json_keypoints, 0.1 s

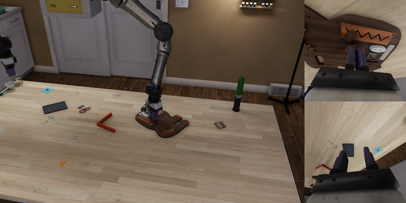R 229 -342 1038, 0 0 -100, -65 -76 0, 44. L 162 516 808, 1 0 -100, -56 -83 0, 7. Base. Camera 1516 805 1780, -83 -18 -53, -21 98 0
{"right": {"points": [228.3, -341.1, 1158.4, 249.4, -317.0, 1038.3, 207.6, -366.0, 1038.4]}, "left": {"points": [161.7, 516.5, 928.0, 154.9, 505.1, 808.0, 169.8, 527.1, 808.0]}, "base": [0.0, 0.0, 0.000]}

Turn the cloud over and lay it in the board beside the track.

{"right": {"points": [228.3, -341.4, 1158.4, 249.4, -317.3, 1038.4, 207.6, -366.4, 1038.5]}, "left": {"points": [159.9, 514.9, 919.0, 155.8, 506.4, 799.0, 167.1, 523.3, 799.1]}}
